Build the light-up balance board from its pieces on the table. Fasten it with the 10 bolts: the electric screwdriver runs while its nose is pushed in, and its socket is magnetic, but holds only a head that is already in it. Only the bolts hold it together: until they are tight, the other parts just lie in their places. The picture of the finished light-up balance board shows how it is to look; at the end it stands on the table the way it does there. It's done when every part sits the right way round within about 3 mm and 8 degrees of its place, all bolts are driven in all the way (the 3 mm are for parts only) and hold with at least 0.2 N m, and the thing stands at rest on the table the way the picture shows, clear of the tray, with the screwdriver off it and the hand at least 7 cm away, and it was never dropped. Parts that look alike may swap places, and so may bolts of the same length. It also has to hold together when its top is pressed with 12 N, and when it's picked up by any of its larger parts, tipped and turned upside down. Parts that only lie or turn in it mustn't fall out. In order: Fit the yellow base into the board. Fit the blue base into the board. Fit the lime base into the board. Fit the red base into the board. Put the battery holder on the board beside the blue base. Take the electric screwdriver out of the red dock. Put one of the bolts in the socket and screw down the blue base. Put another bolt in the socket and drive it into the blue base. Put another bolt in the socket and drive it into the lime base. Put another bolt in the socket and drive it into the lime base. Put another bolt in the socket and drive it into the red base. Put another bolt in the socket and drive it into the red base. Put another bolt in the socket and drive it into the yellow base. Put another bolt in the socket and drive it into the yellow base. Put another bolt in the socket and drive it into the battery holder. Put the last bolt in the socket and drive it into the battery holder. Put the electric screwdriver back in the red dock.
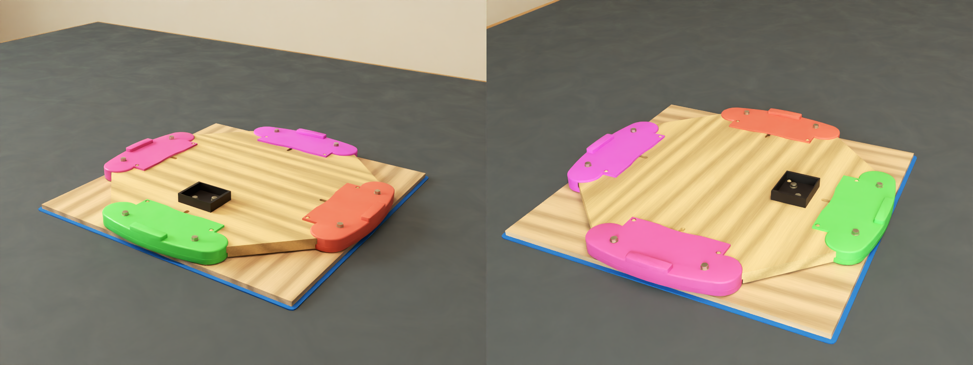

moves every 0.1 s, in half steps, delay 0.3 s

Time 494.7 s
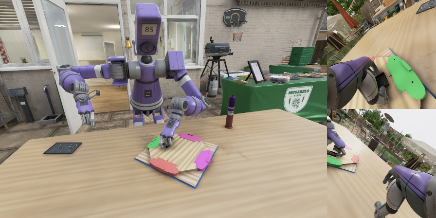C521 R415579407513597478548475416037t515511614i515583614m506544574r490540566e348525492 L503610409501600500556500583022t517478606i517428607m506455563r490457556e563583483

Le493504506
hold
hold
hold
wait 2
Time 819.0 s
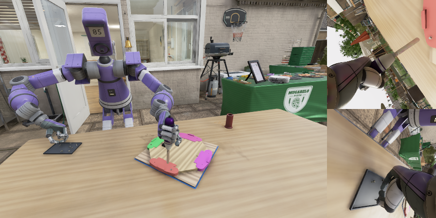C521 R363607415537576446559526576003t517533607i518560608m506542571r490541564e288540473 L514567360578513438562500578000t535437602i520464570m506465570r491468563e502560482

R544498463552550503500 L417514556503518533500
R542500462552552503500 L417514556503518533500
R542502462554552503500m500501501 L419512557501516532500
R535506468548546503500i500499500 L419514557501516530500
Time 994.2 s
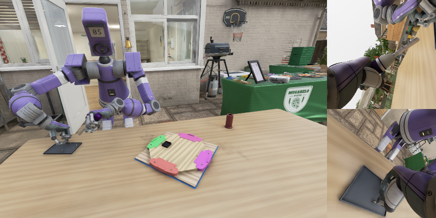C521 R367607416534587465532524592000t518538606i520551608m507544567r490542559e298547462 L414580395512553416568557546000t535436602i520464569m506465569r491468563e475591497

R491496501482516480500 L445520505
R496498500491508490500 L458526510
L470526512
L478520509r498489491
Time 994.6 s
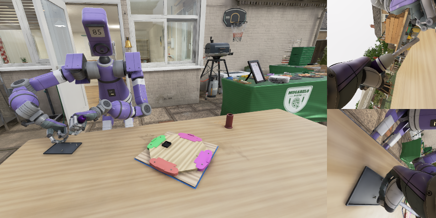C521 R364605416542571443552533579000t518538606i520551608m507544567r490542559e287543475 L399582393512553416568557546000t535436602i520464569m506465569r491468563e461594494

L487512506
L492506504
hold
hold
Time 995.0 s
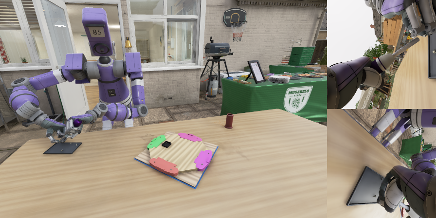C521 R364605416543569442553533578000t518538606i520551608m507544567r490542559e287542476 L394587395512553416568557546000t535436602i520464569m506465569r490468563e456596497

Ri500497498 L500498500
hold
L500498500502500501500
Lr499489491
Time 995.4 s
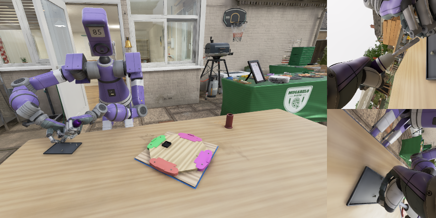C521 R364605416543570442553533578000t518538606i520551608m507544567r490542559e287542476 L394587395512553416568557546000t535436602i520464569m506465569r490468563e455596497

hold
hold
Lr500489490
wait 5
Lr499489491
hold
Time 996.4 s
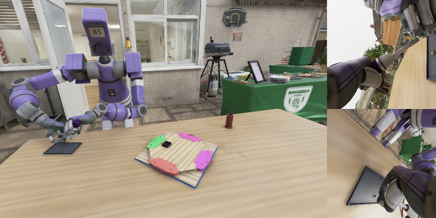C521 R364605416543570442553533578000t518538606i519551608m507544567r490542559e287542476 L394587395512553416568557546000t535436602i519464569m506465569r491468563e455596497

hold
Li500493488
hold
hold
hold
hold
hold
Li501493488
Lr498489491
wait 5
Lr499489490
hold
Li502493488
Lr500489490
hold
hold
Lm499490489
Lr499489491
Rt499502499
hold
Li501493488
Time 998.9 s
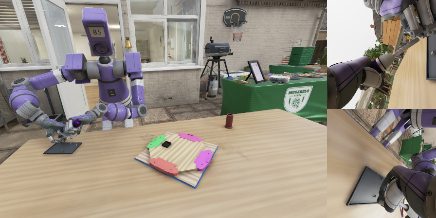C521 R364605416543570442553533578000t518538606i519551608m507544567r490542559e287542476 L394587395512553416568557546000t535436602i520464569m505465568r491468563e455596497

hold
Lm500489490
hold
Rt500502499
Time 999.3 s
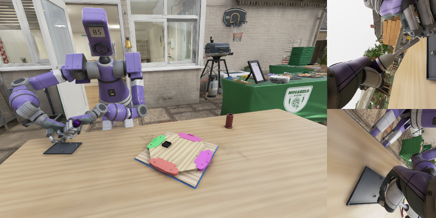C521 R364605416543570442553533578000t517538606i519551608m507544567r490542559e287542476 L394587395512553416568557546000t535436602i520464569m505465568r491468563e455596497

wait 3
R502496501
R504490501
R506488500 Lr498489491
R504490500 Li500492488
R505494498
R504496500
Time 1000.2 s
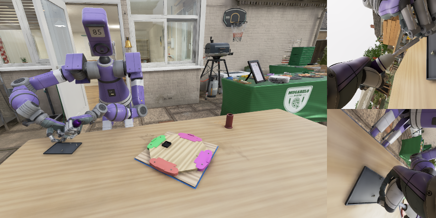C521 R364604416543569442553533578000t517538606i519551608m507544567r490542559e287542476 L394587395512553416568557546000t535436602i520464569m505465569r491468563e455596497

R504496500
Lm501489490
Li501493488r500489491
R503498499
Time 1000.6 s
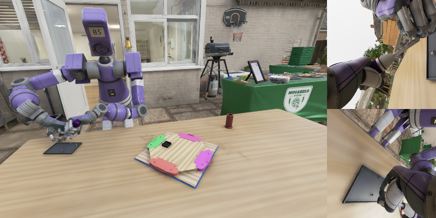C521 R365603416543570442553533578000t517538606i519551608m507544567r490542559e287542476 L394587395512554416568557546000t535436602i519464569m505465569r490468563e455596497

hold
R503498499 Li501493488
R503498499
R503498499501500503500
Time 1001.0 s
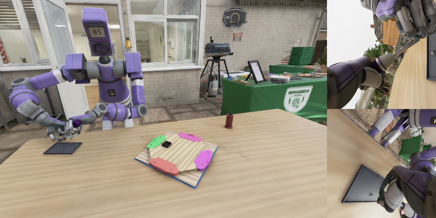C521 R366603415543570442553533578000t517538606i519551608m507544567r490542559e287542475 L394587395512554417568557546000t535436602i520464569m506465569r491468563e456596497

R501498498503502503500 Lm500490490
R500498500503502503500e503494493 Lr499489490
hold
R500498500499500502500 Li502493488
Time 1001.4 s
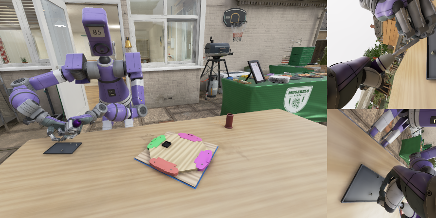C521 R366602415542571443553533578000t517538606i519551608m507544567r490542559e288542475 L394587395512554416568557546000t535436602i520463569m506465569r491468563e456596497

R500500500494506504500 L501500503508494496500m499490490
R501502503482516508500 L506504507519484494500e483496487
R501502503475522510500 L507504509526478493500
R503500503473524509500i501496497 L508504512527476491500e469492480
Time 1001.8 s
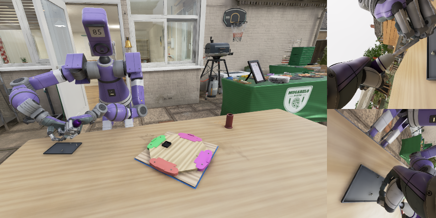C521 R366602415539571441554535577000t518538606i519551608m507544567r490542559e287541474 L394587395514555418568556548000t535436602i520464569m506465569r491468562e455596496

R504500501481518506500 L507500509522482493500
Li501493488
R500498500505496498500i501496498 L498498499497504501500e521496491
R498498499517484494500 L493494495483516506500
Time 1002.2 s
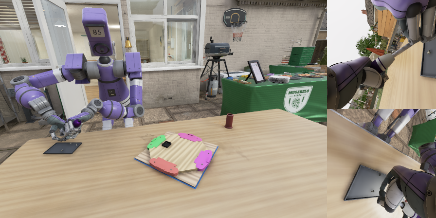C521 R366602415525561425562550561000t517538606i519551607m507544567r490542559e285539478 L396589397528567431562543566000t535436602i520464569m505465569r491468562e449594493

R498498499527476491500 L493492491473524509500
R498498499529472490500i500497498 L491492490471528510500
R499498497529472490500 L491492490469528510500r498489491
R499498497530472488500 L491492490469528510500m500489490
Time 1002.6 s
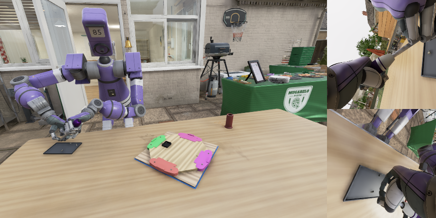C521 R366602415533567434558541571000t517538606i520550607m507544567r490542559e286540476 L395588396520560423566550556000t535436602i520464569m505465569r491468562e455594493

R499498497529474490500 L490492492471528510500
R497498497529472490500 L489490494471528510500r499489491
R499498497524478492500 L493492497476522506500
Li500493488
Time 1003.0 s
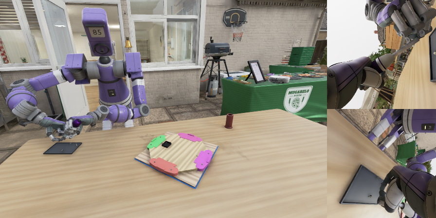C521 R366602416549576457544520587000t517538606i520550607m507544567r490542559e291544470 L392585394500542409570565531000t535436602i520464569m505465569r490468563e460595497

R500500500495506502500 L501500503504496500500
R499500502482516508500 L505504504517486496500m501489490e515490482
R499500502475522510500 L507506505524480492500
R501500503473524509500 L509508505529476490500
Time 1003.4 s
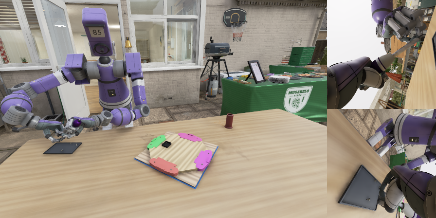C521 R366602416556578471536509593000t517538607i519550607m507544567r490542559e295547465 L391584393491533406570569517000t535436602i520464569m505465569r490468563e459596499

R501500503478522509500 L508508507527480491500
R501500503483516506500 L504504508519486494500
R502498501490508503500 L502502505511492498500i501493488
Lr500489491
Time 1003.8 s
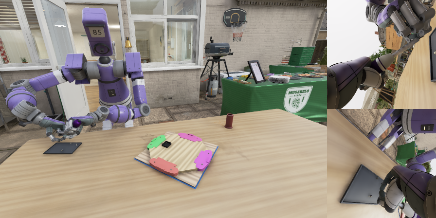C521 R366602415543574448550529582000t517537607i520550607m507544567r490542559e289543473 L393586394508550414569560541000t535436602i519463569m506465569r490468563e461594494

R498500499
R495504502t500503499 L499498502501500498500
R492508504 Lm500490490
R488510504i500498499
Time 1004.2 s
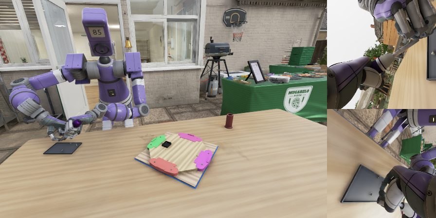C521 R366602415540572443552533579000t517538606i520550607m507544567r490542559e288542474 L394587395512554416568557546000t535436602i520463569m506465569r491468562e459594494

R485512505500500500500t501504498i500498499 L500498500
R485514505 Lm499489490r499489492
R487514506
R490512505i500498499
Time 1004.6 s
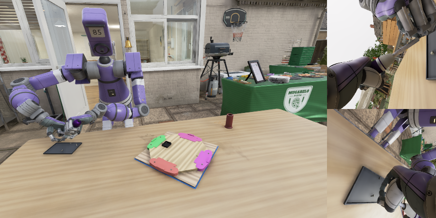C521 R364604416540572443553533578000t517539606i520549607m507544566r490542559e287541475 L394587395513553416568556546000t535436602i520464569m506465568r491468562e459594494

R492508504
R497504501
Lr499489491
Li502493488
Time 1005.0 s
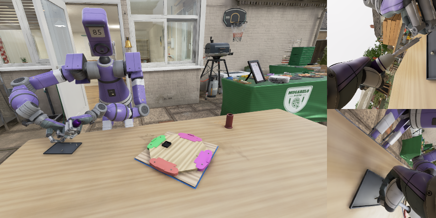C521 R362606417540572443553533578000t517539606i519550607m507544566r490542559e286541476 L394587395512553416568556546000t535436602i520464569m505465569r491468563e459594493

hold
hold
Lm500490490
hold
hold
hold
Li501493488
hold
Lm501490490
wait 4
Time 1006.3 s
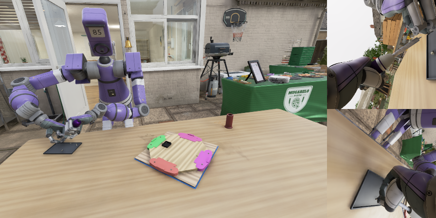C521 R361607417540572443553533579000t517539606i519550607m507544566r490542559e286541477 L394587395512553416568556546000t535436602i520464569m505465569r491468563e459594493

hold
Lm500490490
hold
hold
hold
Lm499490490
hold
Li500492488
hold
hold
hold
hold
hold
Li501493488m500490490
hold
hold
hold
Lm501490490
Li502493488
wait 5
L504496500m500490490
L509492499
L522484498i501493488
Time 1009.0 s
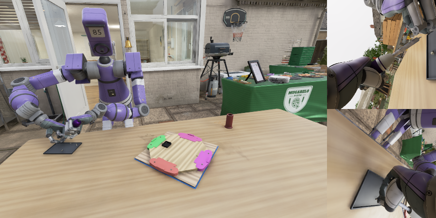C521 R361607417540572443553533579000t517539606i519550607m507544566r490542559e286541477 L394587395512553416568556546000t535436602i520463569m506465569r491468563e459594493

L536476494503498499500m499490490
L556474500502494494500
L574474508504490491500e555486501
L590478517503486486500
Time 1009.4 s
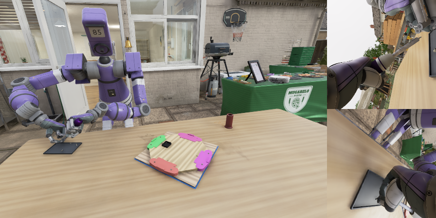C521 R361607417540572443553533579000t517539606i519550607m507544566r490542559e286541477 L398584394513554417568556547000t535436602i520464569m506465569r491468563e463593492

L597480521504484482500
L597486526504482482500e561486519
L602488525505480481500
L602490525505480481500
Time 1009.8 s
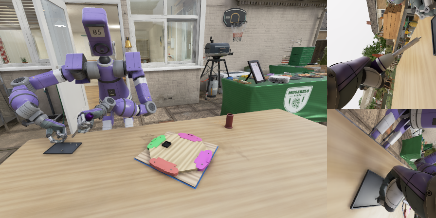C521 R362607417540572443553533579000t517539606i519550607m507544566r490542559e286541477 L416580397525553419569549553000t535436602i520464569m505465569r491468563e475590494

L605488527505480481500
L605488527503482482500i500492488
L605490527503482480500m500490490e563472532
L603490526505480481500
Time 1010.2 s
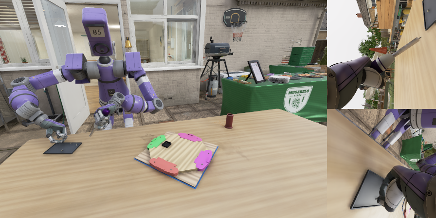C521 R361607417540572443553533579000t517539606i519550607m507544566r490542559e286541477 L437577403542550425568538563000t535436602i520464569m505465569r491468563e487587500

L602486523505480481500
L600484525504480482500
L602484525504480482500i501493488e555458536
L607484527503480480500m501490490
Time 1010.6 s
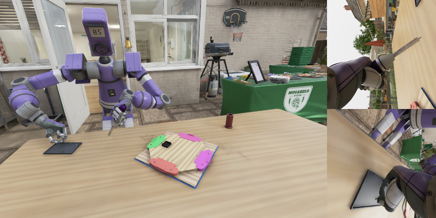C521 R362607417540572443553533579000t517539606i519550607m507544566r490542559e286541477 L457575408556545431564529571000t535436602i519463569m505465569r491468563e497582505

L611486529503480480500
L608490530505480481500
L609488528505480481500e549440546
L605488527503482482500
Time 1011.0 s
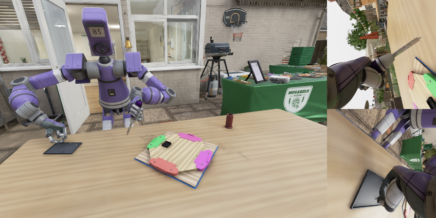C521 R362607417540572443553533579000t517539606i519550607m507544566r490542559e286541477 L482571415572537442557517581000t535436602i520463569m506465568r491468563e510572516

L607486523503482482500i501493488
L607486521504482482500
L606486520504480482500
L607488523503480482500m500490490
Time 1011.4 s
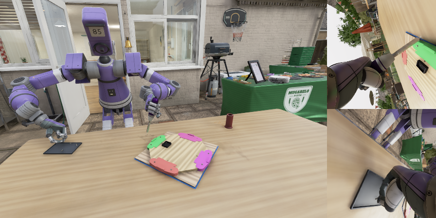C521 R362607417540572443553533579000t517539606i519550607m507544566r490542559e286541477 L505569421584527452547508588000t535436602i520463569m506465568r491468563e519559525

L604488524503482482500r499489491e522434526
L602490523504482482500
L590496521504484484500m499489490
L571506516502488488500
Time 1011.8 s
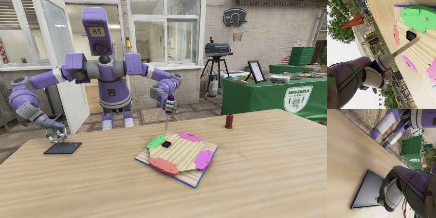C521 R361607417540572443553533579000t517539606i519550607m507544566r490542559e286541477 L527566426592515465536500593000t535436602i520463569m506465568r491468563e525546532

L541518511502492494500
L517522506501496498500
L506518502
L500508500i502493488
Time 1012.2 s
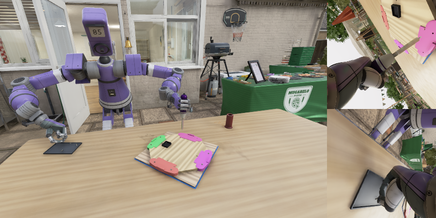C521 R362606417540572443553533578000t517539606i519550607m507544566r490542559e286541477 L542566430596507473527496596000t535436602i520463569m505465568r491468563e526540534

L498504499
hold
hold
hold
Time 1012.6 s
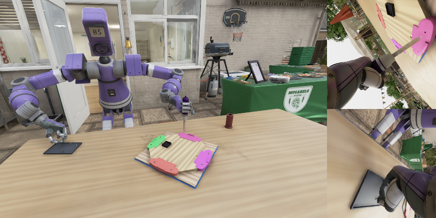C521 R361607417540572443553533578000t517539606i519550607m507544566r490542559e286541477 L543569430596507473527496596000t535436602i520463569m505465568r491468563e526542534

Lm500489490
L500498500499500502500i501493488
hold
hold
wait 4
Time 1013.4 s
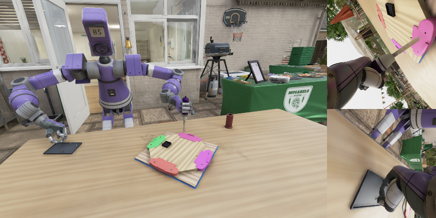C521 R362607417540572443553533579000t517539606i519550607m507544566r490542559e286541477 L543569430596507473527496596000t535436602i520463569m505465568r491468563e526542534

hold
hold
hold
Li500492489
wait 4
